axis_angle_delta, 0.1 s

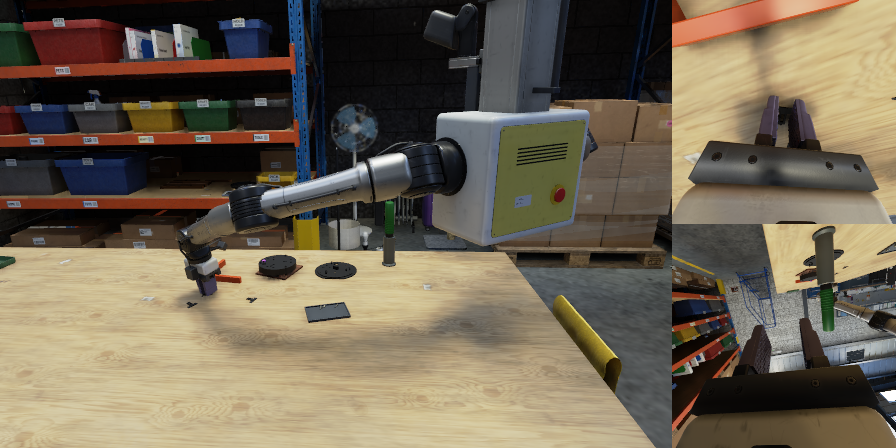R 433 -170 166, 38 82 -43, -91 42 0, 38. L 510 637 17, 6 -13 -99, -89 -46 0, 16. Base. Camera -702 802 583, 85 -42 -31, -45 -89 -3

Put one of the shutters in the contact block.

right position: 0.0 0.0 0.0
left position: 0.0 0.0 0.1; rotation: -0.31 -0.18 -0.93 0.1; gripper: 2.3
